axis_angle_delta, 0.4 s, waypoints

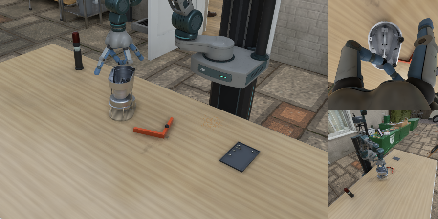R 541 -206 219, 0 0 -100, 22 98 0, 7, tips 0 -13 128, 112 0 148, 0 13 127, -111 0 148. Base. Camera 1530 742 888, -68 -49 -54, -60 80 3

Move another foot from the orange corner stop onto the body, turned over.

position: -1.7 -5.2 -3.0; rotation: -0.20 -0.08 0.98 2.2; gripper: 0.4; thumb: 0.0 0.2 -0.1; index: 0.0 0.0 0.0; middle: 0.0 -0.2 -0.1; ring: 0.0 0.0 0.0
